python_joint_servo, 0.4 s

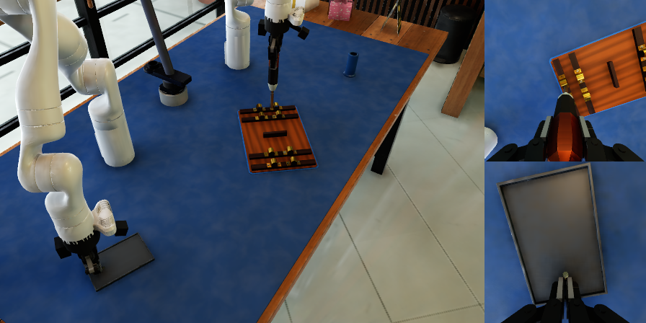R joints -51 38 1 115 -2 27 111, 308 -644 788, 0 0 -100, 84 -54 0, 2. L joints 44 12 9 114 -3 55 127, 334 128 965, -1 1 -100, 34 -94 -1, 30. Camera 875 -877 1617, -40 60 -70, 83 55 0
right.servo_j([-0.885, 0.661, 0.026, 2.015, -0.035, 0.464, 1.937])
right.gripper.move(0.002)
left.servo_j([0.763, 0.212, 0.161, 1.985, -0.044, 0.963, 2.213])
left.gripper.move(0.030)

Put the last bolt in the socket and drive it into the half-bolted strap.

right.servo_j([-0.885, 0.654, 0.026, 2.015, -0.034, 0.473, 1.936])
right.gripper.move(0.000)
left.servo_j([0.764, 0.214, 0.162, 1.986, -0.043, 0.960, 2.211])
left.gripper.move(0.000)
